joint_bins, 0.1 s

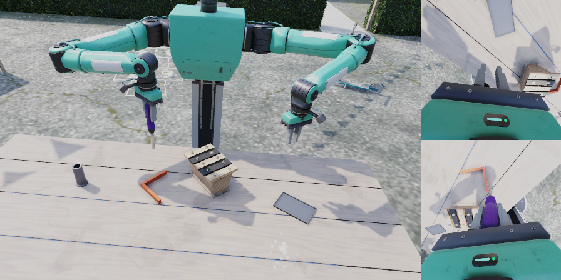R joints 82 47 -79 123 -92 97 115, 474 -182 1067, 0 0 -100, -65 -76 0, 30. L joints 103 71 -113 119 -91 79 -103, 481 372 1013, -1 0 -100, 50 -86 0, 22. Torso joints 710. Base. Camera 1412 95 1659, -81 -4 -59, -7 100 4

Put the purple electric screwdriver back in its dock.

126 138 129 125 128 127 128 1 128 128 128 128 128 128 128 53 128 128 128 128
